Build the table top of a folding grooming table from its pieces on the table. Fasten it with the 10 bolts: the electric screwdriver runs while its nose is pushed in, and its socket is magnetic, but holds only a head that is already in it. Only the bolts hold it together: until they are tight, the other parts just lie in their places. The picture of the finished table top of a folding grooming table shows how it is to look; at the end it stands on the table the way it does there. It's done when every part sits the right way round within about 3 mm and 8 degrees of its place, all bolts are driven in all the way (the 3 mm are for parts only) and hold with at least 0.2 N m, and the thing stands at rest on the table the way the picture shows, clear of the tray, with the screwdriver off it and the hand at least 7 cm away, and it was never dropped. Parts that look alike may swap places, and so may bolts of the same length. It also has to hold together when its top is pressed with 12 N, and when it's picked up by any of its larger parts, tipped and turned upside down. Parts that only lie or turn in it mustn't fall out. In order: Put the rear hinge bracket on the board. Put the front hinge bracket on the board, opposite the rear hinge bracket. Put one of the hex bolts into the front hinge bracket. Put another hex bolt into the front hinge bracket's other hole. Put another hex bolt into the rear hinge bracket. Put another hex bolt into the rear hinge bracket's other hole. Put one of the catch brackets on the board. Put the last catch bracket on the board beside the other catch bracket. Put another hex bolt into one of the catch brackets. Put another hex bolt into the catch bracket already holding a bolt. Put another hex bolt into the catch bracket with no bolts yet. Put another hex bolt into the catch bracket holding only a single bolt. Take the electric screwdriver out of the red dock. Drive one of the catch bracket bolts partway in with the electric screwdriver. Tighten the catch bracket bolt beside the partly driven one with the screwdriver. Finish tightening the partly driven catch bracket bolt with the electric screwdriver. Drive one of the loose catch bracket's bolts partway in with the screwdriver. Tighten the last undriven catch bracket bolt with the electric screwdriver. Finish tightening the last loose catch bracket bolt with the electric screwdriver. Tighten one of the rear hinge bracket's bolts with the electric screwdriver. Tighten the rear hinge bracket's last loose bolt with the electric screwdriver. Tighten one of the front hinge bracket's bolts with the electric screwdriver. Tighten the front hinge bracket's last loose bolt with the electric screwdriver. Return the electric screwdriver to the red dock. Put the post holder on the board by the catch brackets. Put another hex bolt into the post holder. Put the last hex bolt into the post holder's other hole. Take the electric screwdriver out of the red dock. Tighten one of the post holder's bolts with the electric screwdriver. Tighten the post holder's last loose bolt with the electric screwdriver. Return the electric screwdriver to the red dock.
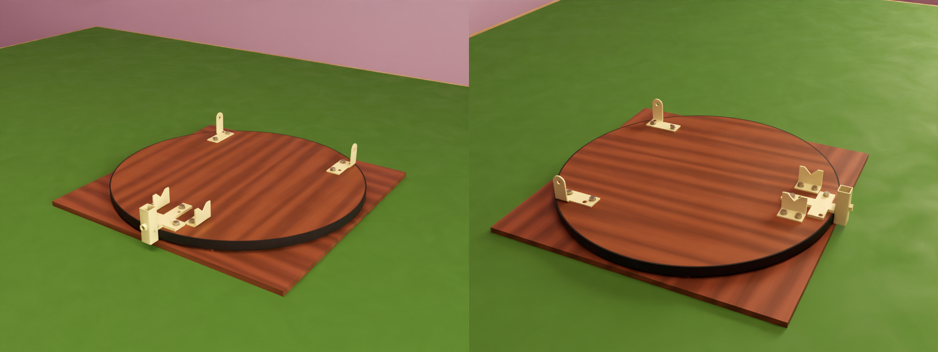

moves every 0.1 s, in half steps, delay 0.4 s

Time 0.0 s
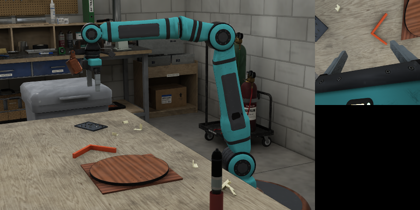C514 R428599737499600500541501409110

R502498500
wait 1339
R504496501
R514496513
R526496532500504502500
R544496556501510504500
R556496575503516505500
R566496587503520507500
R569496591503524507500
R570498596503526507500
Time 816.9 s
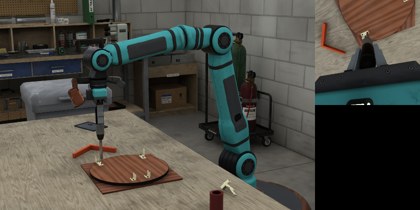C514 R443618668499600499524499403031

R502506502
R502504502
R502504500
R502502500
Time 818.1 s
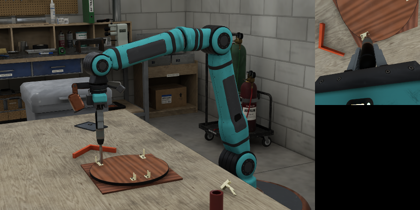C514 R443622668500600499525499403031

hold
R502506502
R500506502502500500500
hold
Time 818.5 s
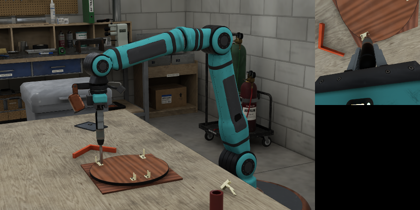C514 R443623668499600499525499403031

hold
R502504502
hold
hold
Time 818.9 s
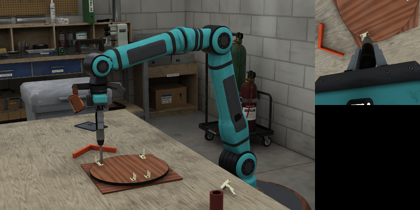C514 R443623668499600499525499403031

hold
hold
R502504502
hold
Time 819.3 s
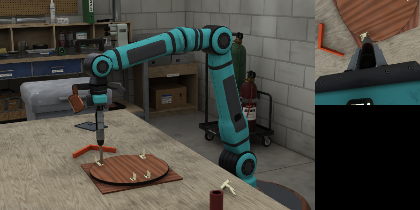C514 R443623668499600499525499403031

R502506502
hold
hold
hold
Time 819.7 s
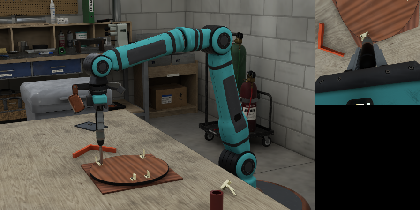C514 R443623668499600499525499403031

R500504502
hold
hold
R502504502
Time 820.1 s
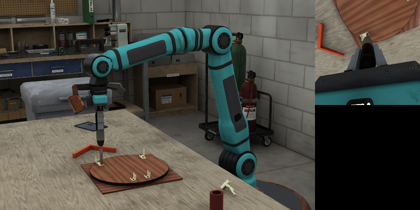C514 R443623668499600499525499403031

hold
hold
R502506502
hold
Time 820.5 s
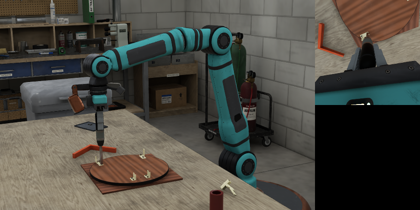C514 R443624667500600499525499403031

hold
hold
hold
hold
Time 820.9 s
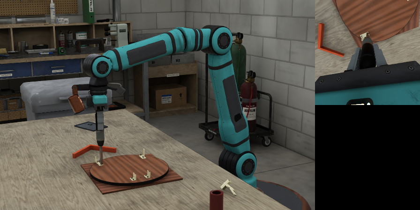C514 R443624667499600499525499403031

hold
hold
hold
hold
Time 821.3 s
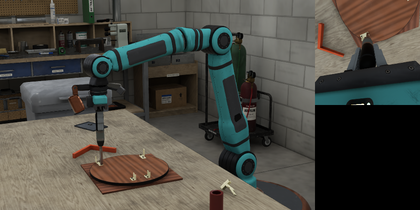C514 R443624667499600499525499403031

hold
hold
hold
hold
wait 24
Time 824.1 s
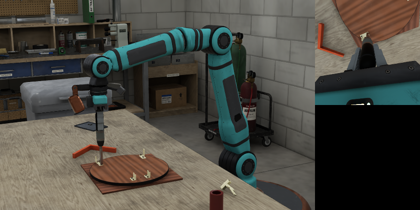C514 R443624667499600499525499403031

hold
hold
hold
hold
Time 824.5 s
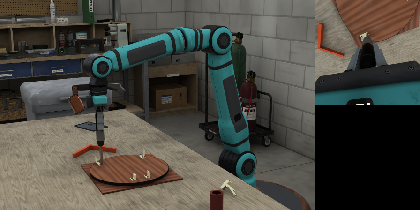C514 R443624667499600499525499403031

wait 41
R502488502
R502466502
R499436506
R498410510
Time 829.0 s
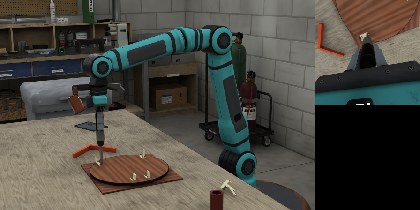C514 R443624667499600499525499403031

R494416521
R489442533
R487488532
R491530523
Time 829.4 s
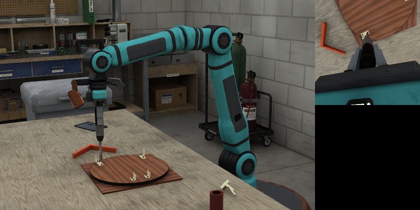C514 R442619668499600500525500403031

R496548511
R498544508
R501524506
hold
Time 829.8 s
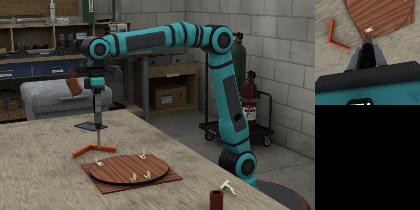C514 R441608672499600499524500403031

hold
hold
R500496500
hold
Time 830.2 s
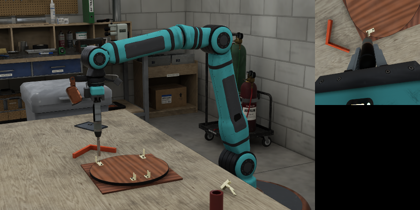C514 R440617674499600500525500403031

hold
hold
hold
hold
hold
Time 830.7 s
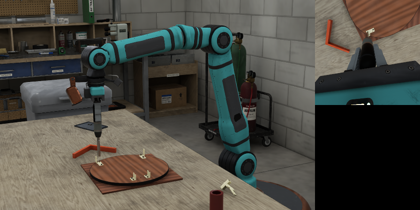C514 R440617674499600500525500403031

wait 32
R504500501
R504504501
R502506500
R502506500
R502506502
R502506502
R502506502
R502506500
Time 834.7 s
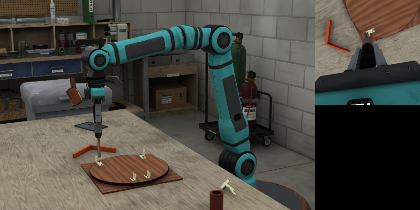C514 R440618674499600500525500403031

R502506500
R502504502
R502502502
R502500502
